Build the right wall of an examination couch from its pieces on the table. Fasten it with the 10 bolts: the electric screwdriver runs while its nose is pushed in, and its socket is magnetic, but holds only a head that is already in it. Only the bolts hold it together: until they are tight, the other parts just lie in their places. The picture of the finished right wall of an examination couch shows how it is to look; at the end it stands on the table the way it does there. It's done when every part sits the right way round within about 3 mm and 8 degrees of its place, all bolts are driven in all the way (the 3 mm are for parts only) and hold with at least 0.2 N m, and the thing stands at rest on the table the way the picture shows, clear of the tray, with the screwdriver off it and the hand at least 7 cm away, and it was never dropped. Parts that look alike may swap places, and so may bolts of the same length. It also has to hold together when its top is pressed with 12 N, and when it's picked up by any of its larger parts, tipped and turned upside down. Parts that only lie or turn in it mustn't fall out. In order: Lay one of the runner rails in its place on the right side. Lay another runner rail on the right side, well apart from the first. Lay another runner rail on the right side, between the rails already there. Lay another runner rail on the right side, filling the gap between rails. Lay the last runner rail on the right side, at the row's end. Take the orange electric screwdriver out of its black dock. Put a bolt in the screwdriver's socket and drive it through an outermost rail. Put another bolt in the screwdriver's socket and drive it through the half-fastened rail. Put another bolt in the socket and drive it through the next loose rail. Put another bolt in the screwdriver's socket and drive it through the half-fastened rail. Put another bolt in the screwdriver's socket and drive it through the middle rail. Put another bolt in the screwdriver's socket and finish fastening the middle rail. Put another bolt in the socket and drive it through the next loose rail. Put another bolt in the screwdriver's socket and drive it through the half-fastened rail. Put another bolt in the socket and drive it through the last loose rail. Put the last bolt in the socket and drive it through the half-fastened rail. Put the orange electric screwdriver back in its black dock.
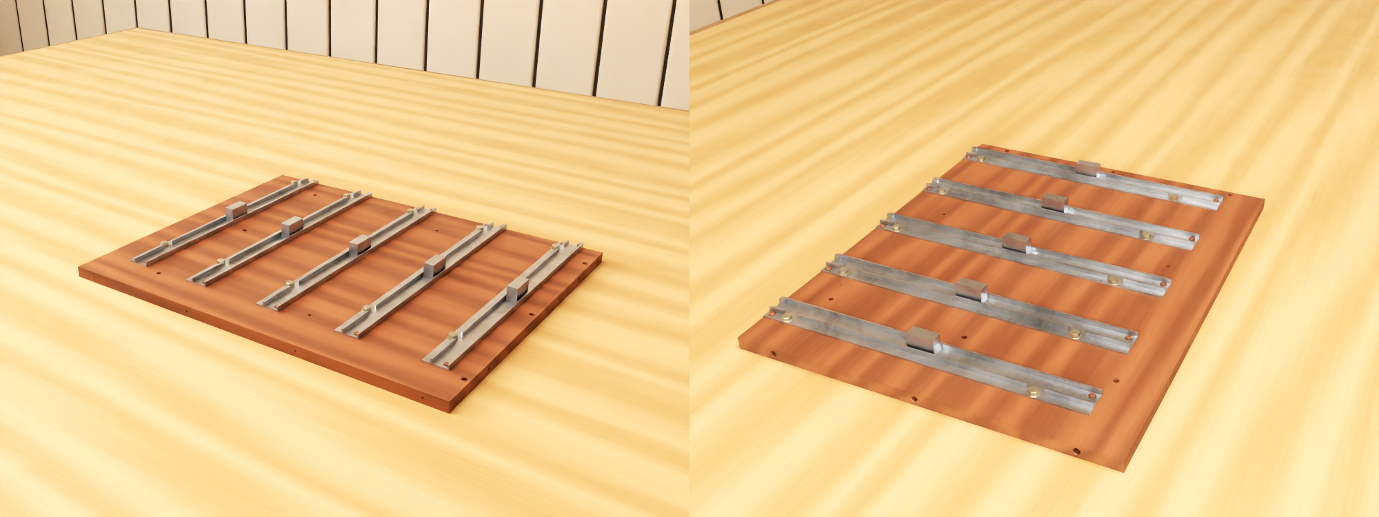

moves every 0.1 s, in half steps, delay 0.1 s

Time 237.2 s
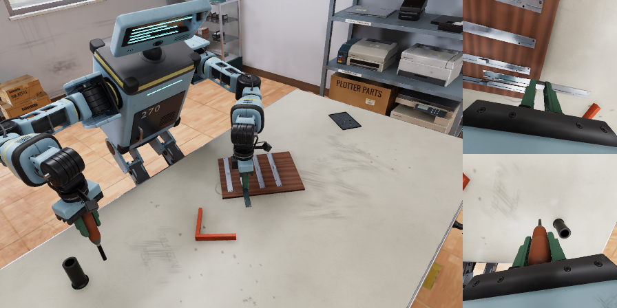C536 R391668402499600501452500412031e328622446 L497699476501600502510502400017e505641552

R500498500
B500502500
B501506500
B502511500
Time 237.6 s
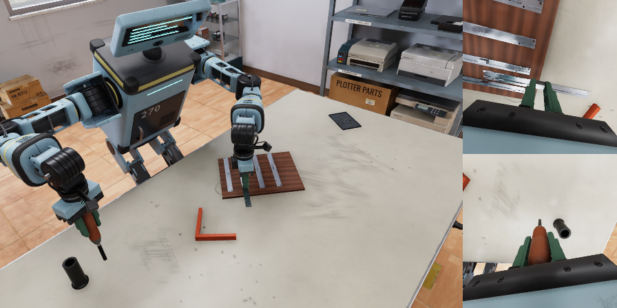C536 R392668403500600501453500412031e329622447 L498699476501600502510502400017e506641553

B502516500
B502520500
B503524500
B504528500
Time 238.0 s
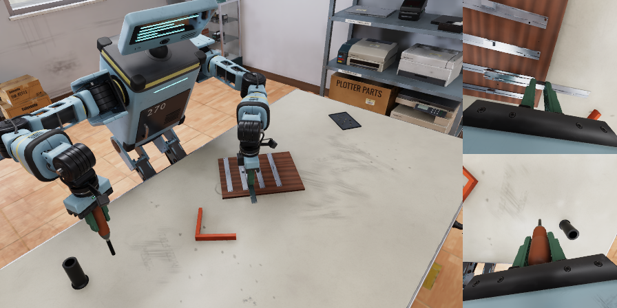C536 R398668408499600501453500412031e336622452 L504699482501600502510502400017e512641558

B504531500
B504533501
B505534501
B505536500
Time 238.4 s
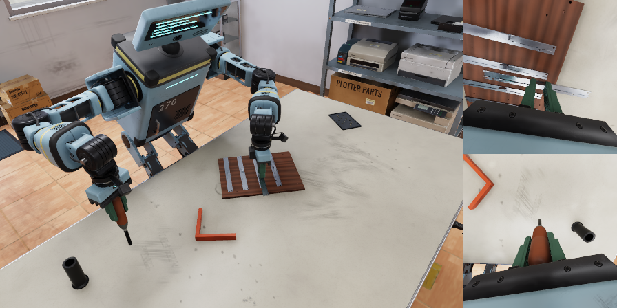C536 R412668419499600501453500412031e347622461 L517699492501600502510502400017e523641568

B505537500
B505536500
B504535500
B504534500
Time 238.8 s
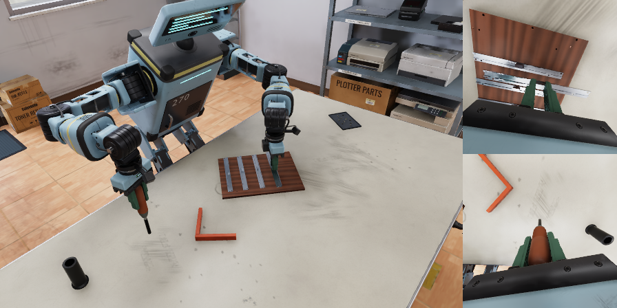C536 R423668428499600501453500412031e360622471 L529699501501600502510502400017e536641578

B504532500
B504529500
B504526501
B503522501
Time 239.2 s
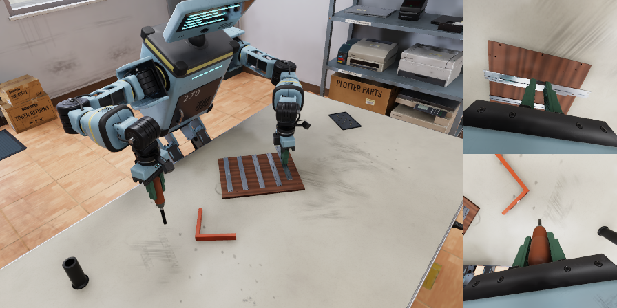C536 R434668437499600501453500412031e370622480 L540699511501600502510502401017e546641586

B502518500
B502514500
B501509500
hold
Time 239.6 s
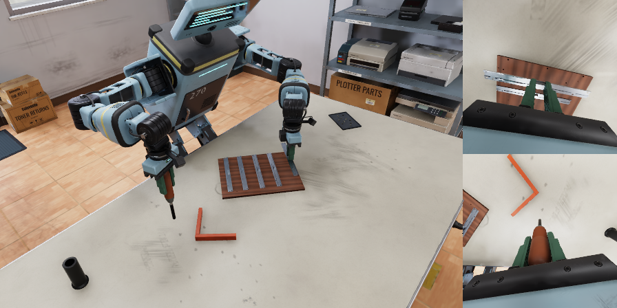C536 R438668441499600501453500412031e375622484 L544699514501600502510502401017e551641590

hold
hold
hold
hold
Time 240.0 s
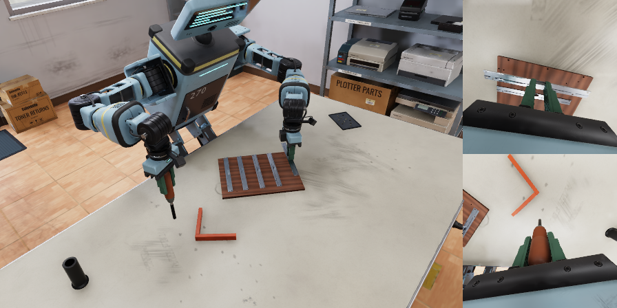C536 R438668440499600501453500412031e375622484 L543699514501600502510502401017e551641590

hold
hold
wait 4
L500502500
L500510500
